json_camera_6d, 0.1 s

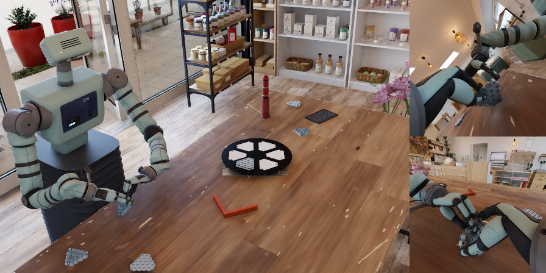R -310 234 1574, 46 34 82, 85 12 -52, 75, tips 12 -4 104, 17 80 106, 2 87 106. L -300 237 1582, -37 92 -12, 47 30 83, 0, tips 13 -32 104, 14 -45 106, 5 -37 57. Base. Camera 1007, -7 -87 -48
{"right": {"position": [-0.310, 0.234, 1.574], "rotation": [0.274, -0.932, 0.237, 0.847, 0.117, -0.519], "gripper": 0.075, "thumb": [0.012, -0.004, 0.104], "index": [0.017, 0.080, 0.106], "middle": [0.002, 0.087, 0.106]}, "left": {"position": [-0.300, 0.237, 1.582], "rotation": [-0.797, -0.253, 0.548, 0.474, 0.299, 0.828], "gripper": 0.000, "thumb": [0.013, -0.032, 0.104], "index": [0.014, -0.045, 0.106], "middle": [0.005, -0.037, 0.057]}, "base": [0.000, 0.000, 0.000]}

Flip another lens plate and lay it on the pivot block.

{"right": {"position": [-0.314, 0.232, 1.566], "rotation": [0.274, -0.932, 0.237, 0.847, 0.117, -0.519], "gripper": 0.080, "thumb": [0.013, -0.011, 0.103], "index": [0.017, 0.089, 0.105], "middle": [0.003, 0.090, 0.105]}, "left": {"position": [-0.300, 0.236, 1.582], "rotation": [-0.798, -0.253, 0.548, 0.474, 0.299, 0.828], "gripper": 0.000, "thumb": [0.014, -0.037, 0.103], "index": [0.015, -0.040, 0.104], "middle": [0.005, -0.037, 0.057]}, "base": [0.000, 0.000, 0.000]}
